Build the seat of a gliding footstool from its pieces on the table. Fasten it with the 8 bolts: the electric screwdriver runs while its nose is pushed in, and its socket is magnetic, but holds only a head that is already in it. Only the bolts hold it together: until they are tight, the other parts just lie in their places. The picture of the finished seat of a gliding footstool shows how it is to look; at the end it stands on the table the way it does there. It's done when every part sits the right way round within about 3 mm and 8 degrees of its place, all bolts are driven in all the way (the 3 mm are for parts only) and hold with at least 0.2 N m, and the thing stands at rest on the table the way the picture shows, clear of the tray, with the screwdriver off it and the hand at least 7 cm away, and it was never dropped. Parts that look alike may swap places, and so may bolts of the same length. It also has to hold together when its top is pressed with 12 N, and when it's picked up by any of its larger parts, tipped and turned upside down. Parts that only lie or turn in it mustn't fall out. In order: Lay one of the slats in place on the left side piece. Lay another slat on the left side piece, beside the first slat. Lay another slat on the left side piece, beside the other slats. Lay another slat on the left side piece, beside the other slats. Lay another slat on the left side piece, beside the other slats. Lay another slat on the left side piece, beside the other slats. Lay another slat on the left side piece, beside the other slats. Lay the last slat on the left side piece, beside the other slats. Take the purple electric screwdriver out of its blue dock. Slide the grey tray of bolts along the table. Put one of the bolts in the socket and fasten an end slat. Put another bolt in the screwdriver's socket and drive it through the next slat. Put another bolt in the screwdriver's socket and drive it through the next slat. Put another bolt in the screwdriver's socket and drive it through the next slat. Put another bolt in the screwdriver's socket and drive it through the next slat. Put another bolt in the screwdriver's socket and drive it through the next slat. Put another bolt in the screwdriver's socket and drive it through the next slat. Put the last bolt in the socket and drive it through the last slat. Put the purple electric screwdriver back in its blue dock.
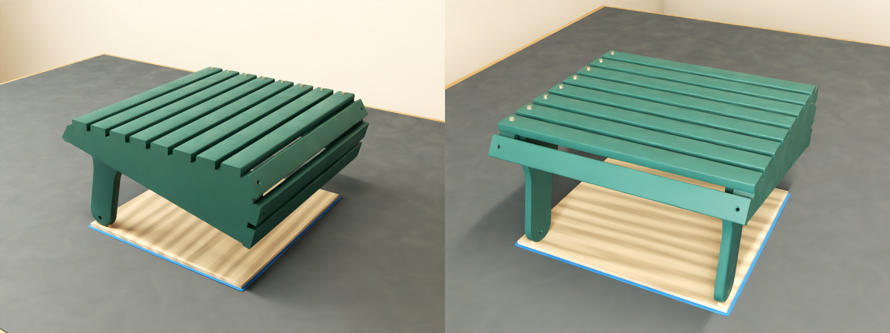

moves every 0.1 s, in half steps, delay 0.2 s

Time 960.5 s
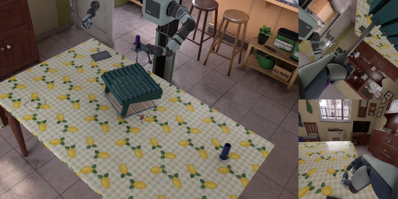C543 R408798760527572436405507468003t515528590i515551592m505537562r492534555e450705816 L492781679402510485515492401000t530447587i517470559m504471558r492473553e588740696

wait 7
Lm501491492
hold
L502504504
L502508504
L502510504
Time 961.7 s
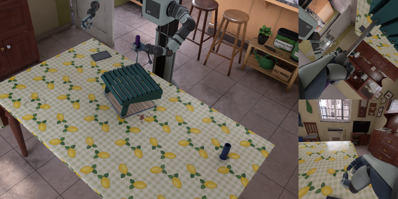C543 R408798760527572436405507468003t515528590i515551592m505537562r492534555e450705816 L492781679402510484515493401000t530447587i517470558m505471558r492473553e588740696

hold
L501510502m500491493
Li501491490
hold
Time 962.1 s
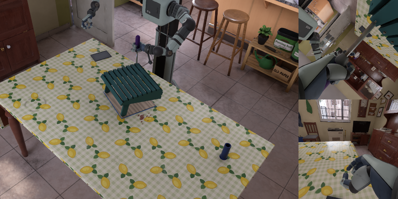C543 R408798760527572436405507468003t515528590i515551592m505537562r492534555e450706816 L492782679402510485515492401000t530447587i517470558m505471558r492473553e588740696

hold
Lm499491492
hold
hold
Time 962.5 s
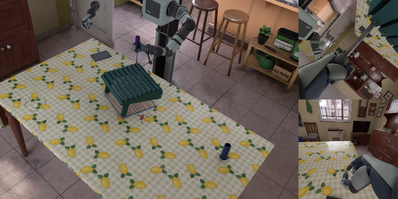C543 R408798760527572436405507468003t515528590i515551592m505537562r492534555e450706816 L492782679402510485515492401000t530447587i516470559m505471558r492473553e588740696

hold
Le476502497
hold
hold
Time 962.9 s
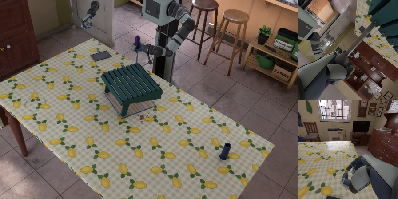C543 R408798760527572436405507468003t515528590i515551592m505537562r492534555e450706816 L492782679402510485515493401000t530447587i516470559m504471558r492473553e588740696

L504506503m501491492
hold
hold
hold
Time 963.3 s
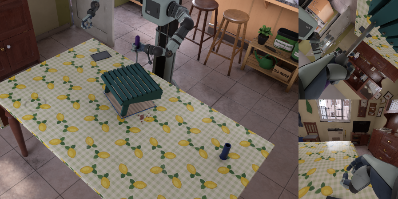C543 R408798760527572436405507468003t515528590i515551592m505537562r492534555e450706817 L492782679402510485515492401000t530447587i516470559m504471558r492473553e585739696

hold
hold
hold
hold
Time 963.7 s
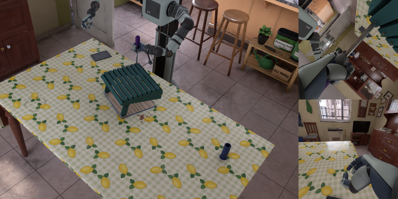C543 R408798760527572436405507468003t515528590i515551592m505537562r492534555e450706817 L492782679402510485515492401000t530447587i516470559m505471558r492473553e585739696

Li501492489
L501508502
hold
L504506503
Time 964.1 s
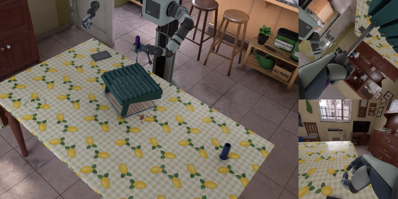C543 R408798760527572436405507468003t515528590i515551592m505537562r492534555e450706817 L492782679402510485515492401000t530447587i516470558m505471558r492473553e585739696

hold
hold
Lm500491493
hold
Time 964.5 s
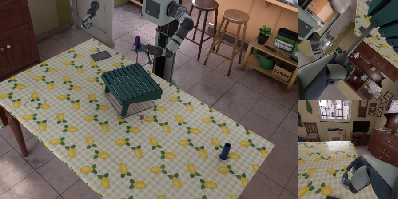C543 R408798760527572436405507468003t515528590i515551592m505537562r492534555e450706817 L492783679402510485515492401000t530447587i516470558m505471558r492473553e585739696

hold
L501508502
hold
L504506503
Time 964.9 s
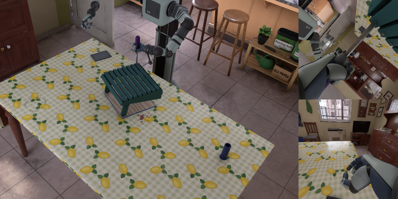C543 R408798760527572436405507468003t515528590i515551592m505537562r492534555e450706817 L492783679402510485515492401000t530447587i516470558m505471558r492473553e585740696

hold
hold
hold
hold
